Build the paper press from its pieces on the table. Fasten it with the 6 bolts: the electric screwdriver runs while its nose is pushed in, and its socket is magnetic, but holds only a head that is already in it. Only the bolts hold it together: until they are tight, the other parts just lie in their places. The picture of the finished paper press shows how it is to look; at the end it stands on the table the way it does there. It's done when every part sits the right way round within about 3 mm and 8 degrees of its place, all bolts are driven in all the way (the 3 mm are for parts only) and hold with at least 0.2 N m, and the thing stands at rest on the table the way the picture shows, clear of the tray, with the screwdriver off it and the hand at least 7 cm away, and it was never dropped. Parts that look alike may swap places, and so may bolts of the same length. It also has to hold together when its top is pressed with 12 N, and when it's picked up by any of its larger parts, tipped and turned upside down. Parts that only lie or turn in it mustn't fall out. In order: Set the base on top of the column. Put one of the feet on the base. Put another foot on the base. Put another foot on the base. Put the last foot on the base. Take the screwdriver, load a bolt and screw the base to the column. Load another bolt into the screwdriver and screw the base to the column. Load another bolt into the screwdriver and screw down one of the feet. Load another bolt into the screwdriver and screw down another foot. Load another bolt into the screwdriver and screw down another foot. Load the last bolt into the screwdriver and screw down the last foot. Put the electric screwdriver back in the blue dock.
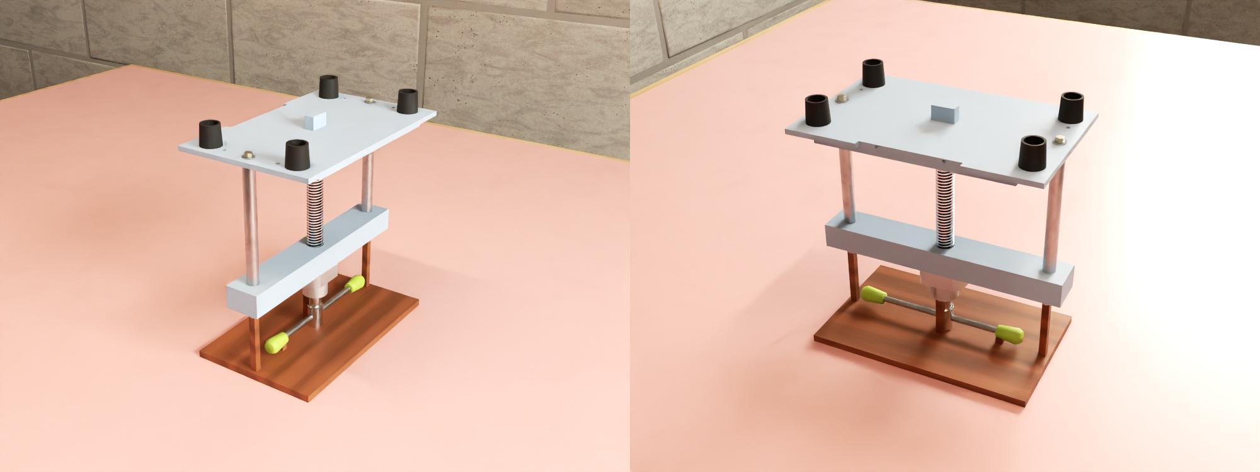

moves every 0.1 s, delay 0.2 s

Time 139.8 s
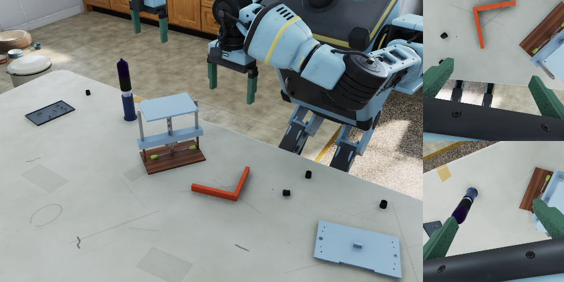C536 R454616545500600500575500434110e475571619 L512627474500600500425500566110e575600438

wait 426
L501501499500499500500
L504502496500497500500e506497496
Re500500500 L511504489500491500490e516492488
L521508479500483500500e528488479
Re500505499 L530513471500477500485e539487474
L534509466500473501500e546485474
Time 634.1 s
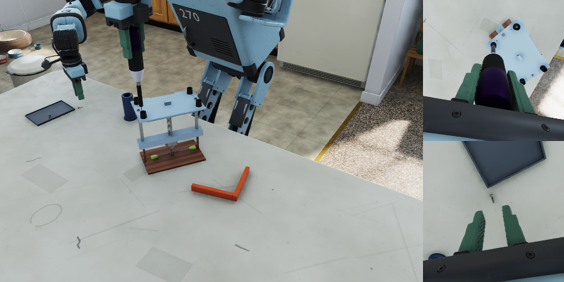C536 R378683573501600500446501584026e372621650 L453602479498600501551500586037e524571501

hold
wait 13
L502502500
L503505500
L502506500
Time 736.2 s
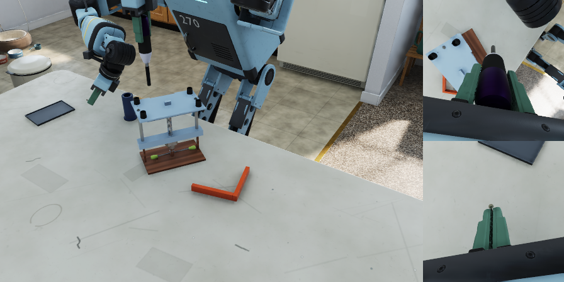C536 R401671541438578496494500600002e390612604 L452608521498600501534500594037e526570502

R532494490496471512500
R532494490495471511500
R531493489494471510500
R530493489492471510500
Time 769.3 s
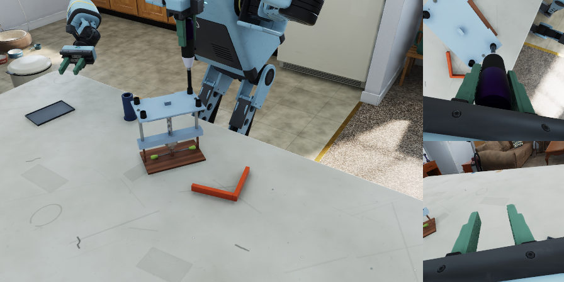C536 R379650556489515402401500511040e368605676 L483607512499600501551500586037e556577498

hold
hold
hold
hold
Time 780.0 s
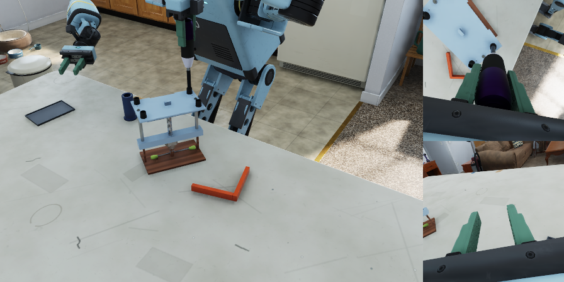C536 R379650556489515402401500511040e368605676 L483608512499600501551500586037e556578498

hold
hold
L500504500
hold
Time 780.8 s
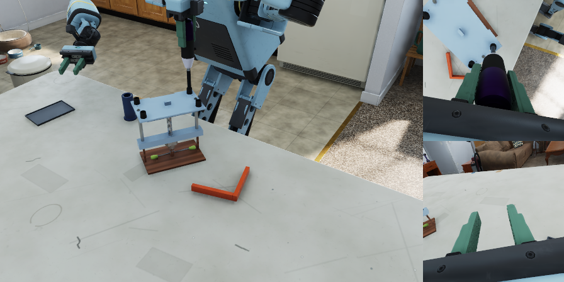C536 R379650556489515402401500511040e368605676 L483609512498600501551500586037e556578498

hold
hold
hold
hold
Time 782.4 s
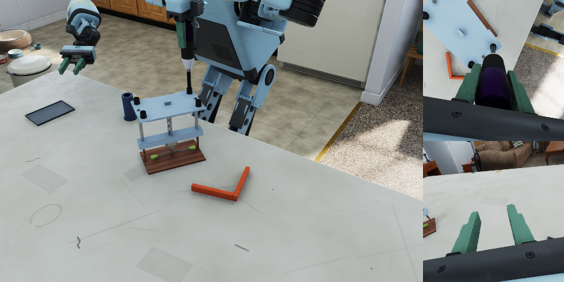C536 R379650556489515402401500511040e368605676 L483609512499600501551500586037e556578498

hold
L500504500
hold
hold
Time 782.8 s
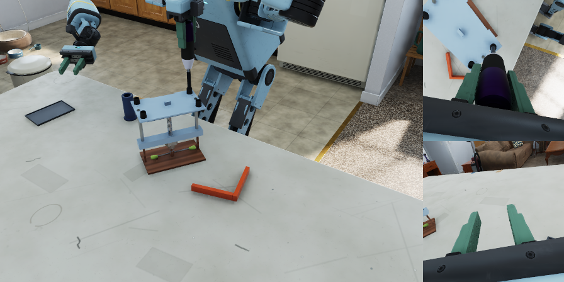C536 R379650556489515402401500511040e368605676 L483609512498600501551500586037e556578498

hold
L500504500
hold
hold
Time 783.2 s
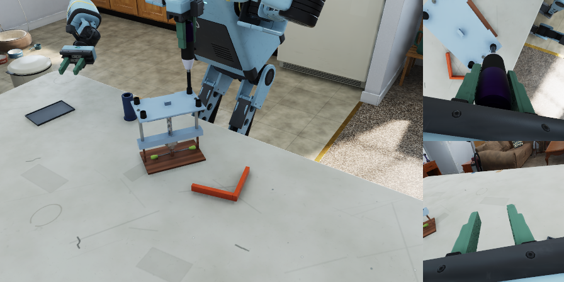C536 R379650556489515402401500511040e368605676 L483609512498600501551500586037e556578498

L500504500
hold
hold
hold
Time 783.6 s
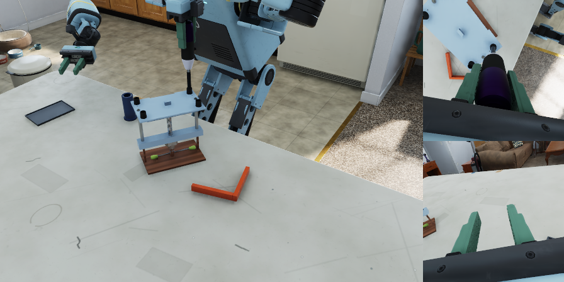C536 R379650556489515402401500511040e368605676 L483610512498600501551500586037e556578498

hold
hold
hold
hold
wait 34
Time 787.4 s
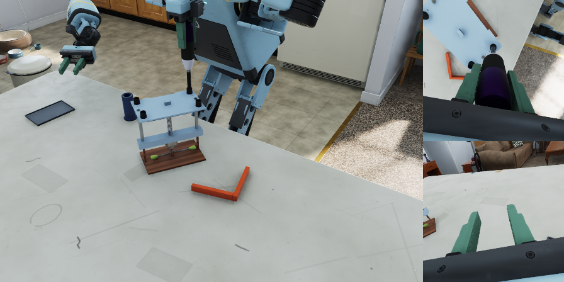C536 R379650556489515402401500511040e368605676 L483610512498600501551500586037e556578498

hold
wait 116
L499500500
L499494500
L497488502501499500500
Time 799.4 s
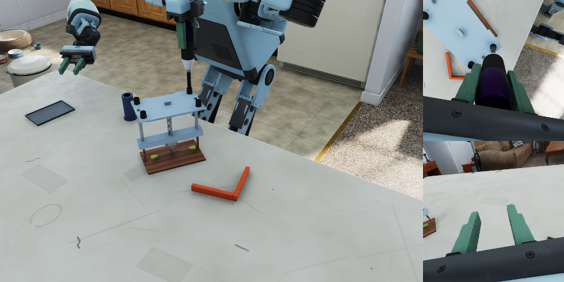C536 R379650556489515402401500511040e368605676 L483609512499600501551500586037e556578498

L494482505500498500500
L485481512500496501500
L474486520501494501500
L466496524500492500500e466485504
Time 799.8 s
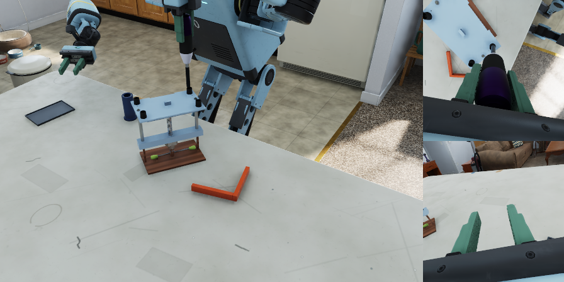C536 R379650556489515402401500511040e368605676 L480603515499600501548500588037e552575498

L462504526500490500500
L460508528500490500500
L459512529500490500500
L459514530500490501500e458494511
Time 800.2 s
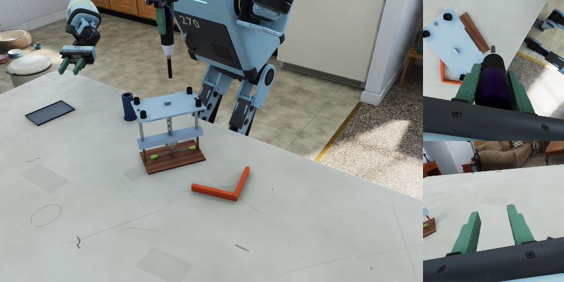C536 R379650556489515402401500511040e368605676 L464604526499600501535499594037e535570500

L460516529500490501500
L461518527500490500500
L461521526500490500500e459501516
L462522526500490501500
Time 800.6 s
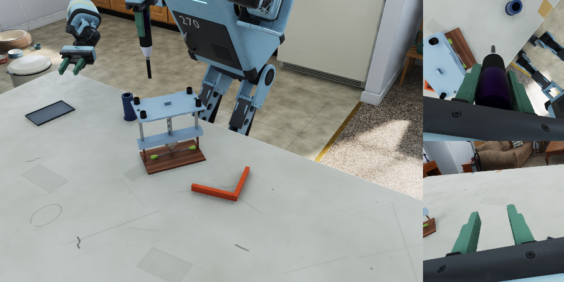C536 R379650556489515402401500511040e368605676 L447612539499600501521499598037e516569506

L464524526500490501500
L470525524500491500500
L476523520500493500500e474507515
L483518513500495500500
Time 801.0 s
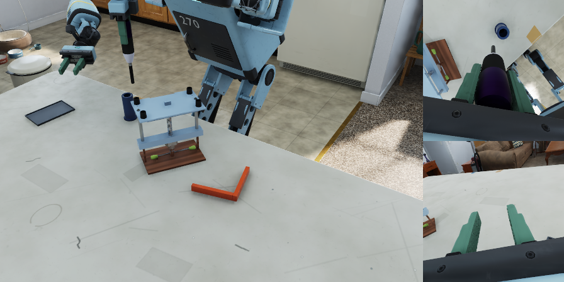C536 R379650556489515402401500511040e368605676 L431622550499600501506500600037e500572513

L492509506500497501500
L498502501
L500500500
hold
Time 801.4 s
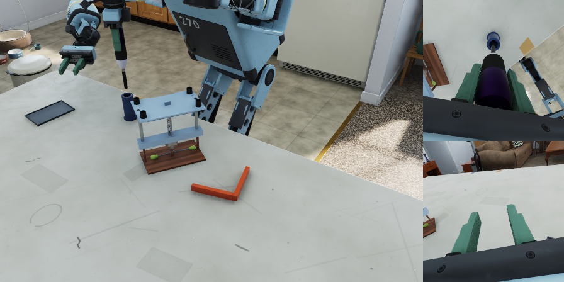C536 R379650556489515402401500511040e368606676 L427628553498600500501500600037e495573516

hold
L500499500
hold
hold
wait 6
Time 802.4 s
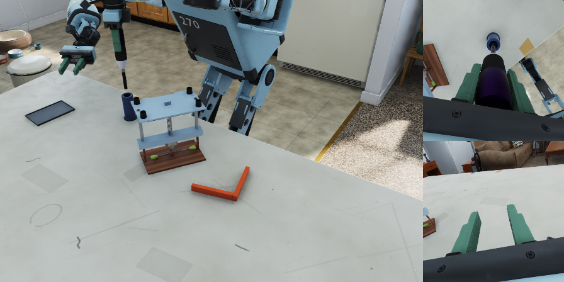C536 R379650556489515402401500511040e368606676 L426628553498600500501500600037e495574516

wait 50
L500500500
L500502500
L500507501
L500512501
L500519501
L501523501
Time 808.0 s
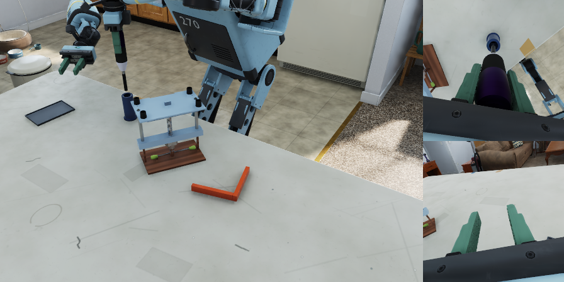C536 R379650556489515402401500511040e368606676 L426631554498600500501500600037e495575515

L501526500e497511498
L501528500
L501528501
L501526501
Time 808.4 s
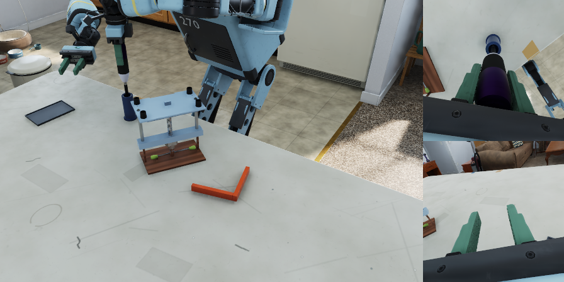C536 R379650556489515402401500511040e368606676 L427643554498600500501500600037e494581514

L500521500e497509500
L500517499
L499511500
L500507500
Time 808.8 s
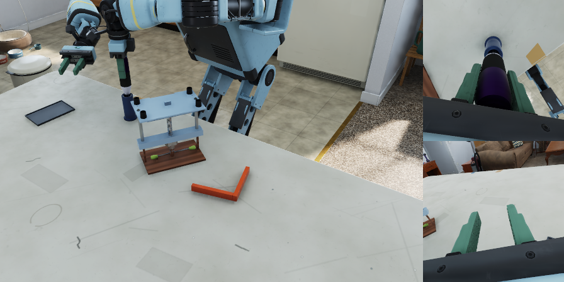C536 R379650556489515402401500511040e368606676 L427654554498600500501500600037e493586514

L500504500
L500502500
L500500500500499499500
hold
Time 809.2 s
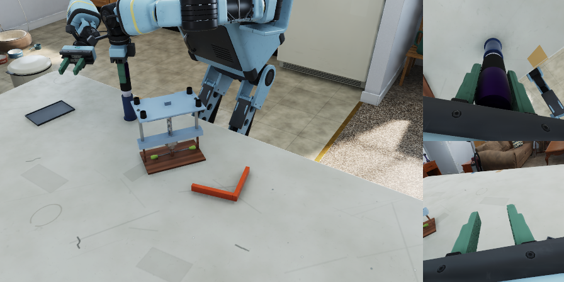C536 R379650556489515402401500511040e368606676 L426656554498600501501499600037e492587513

hold
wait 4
L501501500500500500525
hold
hold
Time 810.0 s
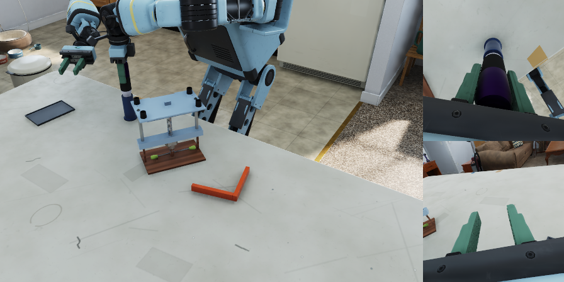C536 R379650556489515402401500511040e368606676 L426656554498600501500499600038e492587514

hold
hold
L500497500
L500493500
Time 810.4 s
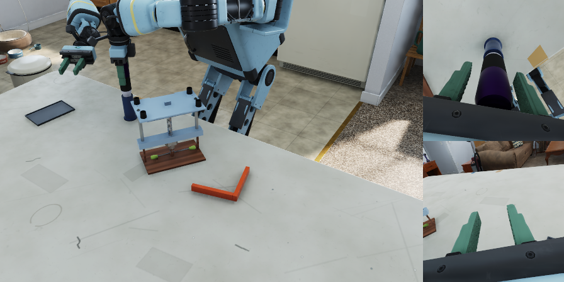C536 R379650556489515402401500511040e368606676 L427656554498600501500499600062e492588514

L500483499
L500471499500500500504e503483502
L499462501
L498459504500500500511
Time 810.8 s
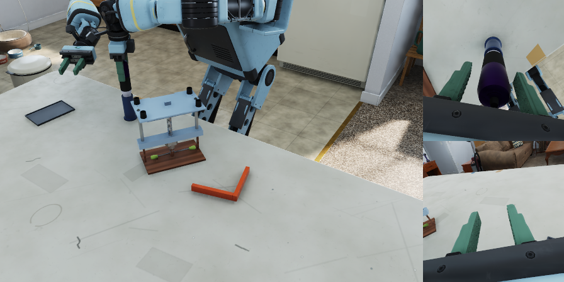C536 R379650556489515402401500511040e368606676 L427649554498600501500499600066e493584514

L496464509
L492466512500500500503
L492476510
L495488506e495491509
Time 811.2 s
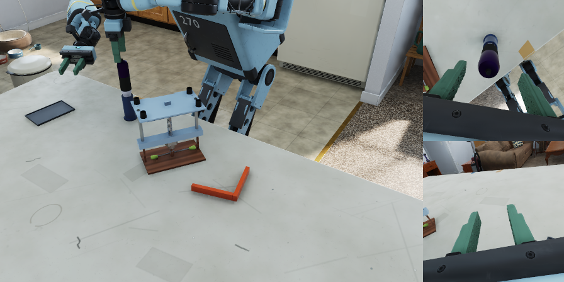C536 R379650556489515402401500511040e368605676 L425632557498600501500499600080e492576517

L497496503
L499498501
L499497501
hold
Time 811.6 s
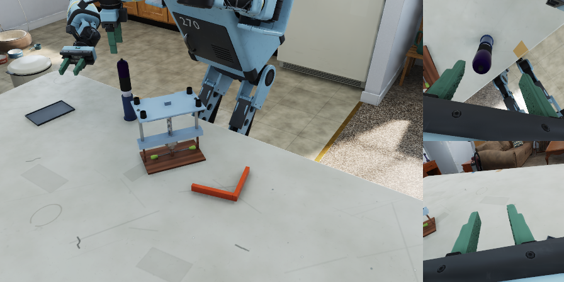C536 R379650556489515402401500511040e368606676 L423629559498600501500499600080e491574520

hold
hold
hold
hold
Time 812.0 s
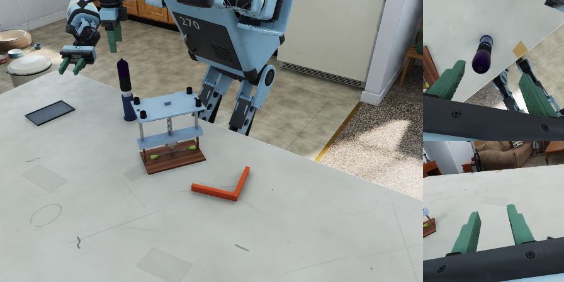C536 R379650556489515402401500511040e368606676 L423629559498600501500499600080e491574520

hold
hold
hold
hold
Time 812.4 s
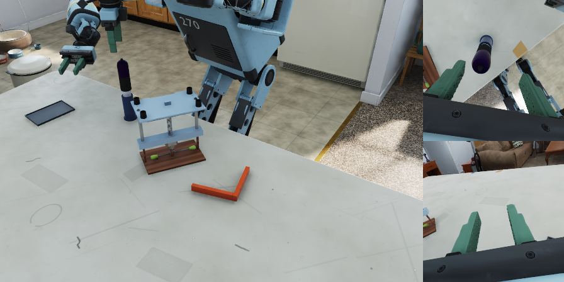C536 R379650556489515402401500511040e368606676 L423629559498600501500499600080e491574520

hold
hold
hold
hold
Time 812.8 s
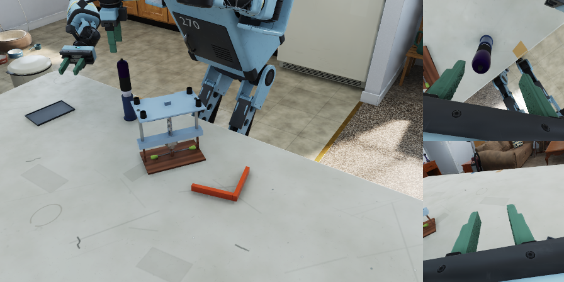C536 R379650556489515402401500511040e368606676 L423629559498600501500499600080e491574520

done
